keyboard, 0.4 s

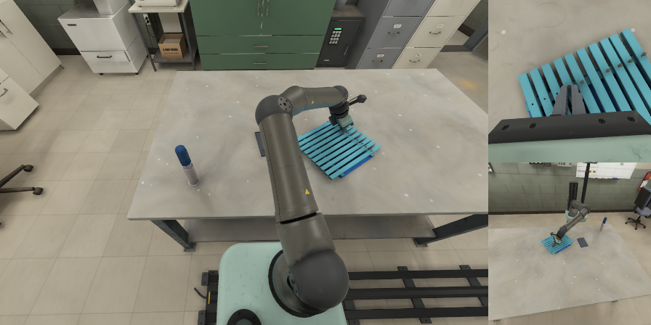R 463 634 641, 51 85 11, 23 -1 -97, 6. Base. Camera 673, 0 82 57, 100 0 0

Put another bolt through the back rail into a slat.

> z16
